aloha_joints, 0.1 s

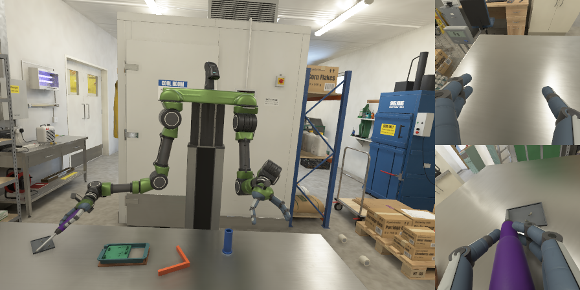R joints 71 3 87 78 -80 38, 423 -642 837, 75 -41 -52, -62 -72 -31, 18, tips 0 -18 144, 12 16 146, -12 19 146. L joints 12 8 121 40 -86 73, 633 264 1013, 78 16 -60, 9 -99 -14, 118, tips 0 68 145, 12 -67 146, -12 -67 147. Torso joints 597. Base. Camera 1473 1 1433, -98 5 -17, 4 100 6
[0.209, 0.134, 2.114, 0.695, -1.494, 1.274, 0.94, 0.000, 0.068, 0.145, 0.012, -0.067, 0.146, -0.012, -0.067, 0.147, 1.236, 0.055, 1.520, 1.369, -1.389, 0.668, 0.14, 0.000, -0.018, 0.144, 0.012, 0.016, 0.146, -0.012, 0.019, 0.146, 0.597, 0.000, 0.000, 0.000]

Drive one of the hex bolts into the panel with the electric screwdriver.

[0.208, 0.134, 2.113, 0.695, -1.494, 1.274, 0.93, 0.000, 0.068, 0.145, 0.012, -0.066, 0.146, -0.012, -0.066, 0.146, 1.226, 0.063, 1.531, 1.305, -1.421, 0.613, 0.03, 0.000, 0.008, 0.132, 0.012, -0.005, 0.136, -0.012, -0.006, 0.135, 0.597, 0.000, 0.000, 0.000]
